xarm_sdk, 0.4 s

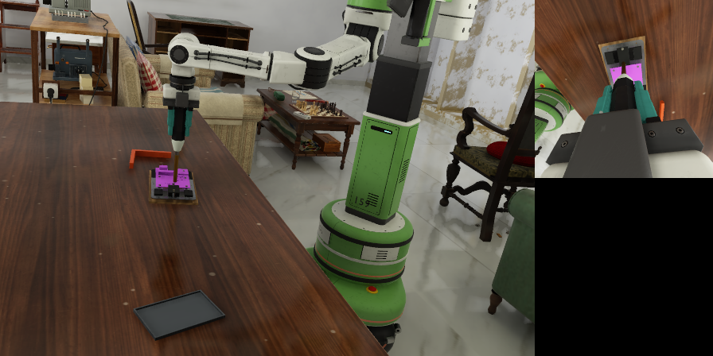R 864 -254 200, -1 -1 -100, 73 -68 0, 34. Base. Camera 1898 690 629, -79 -49 -36, -56 82 13
arm.set_servo_cartesian([863.9, -254.2, 200.2, -179.9, 0.6, 46.8])
arm.set_gripper_position(311)
base.move(0.0, 0.0, 0.0)

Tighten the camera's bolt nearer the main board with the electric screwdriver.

arm.set_servo_cartesian([864.1, -255.5, 201.6, -180.3, -0.2, 46.8])
arm.set_gripper_position(0)
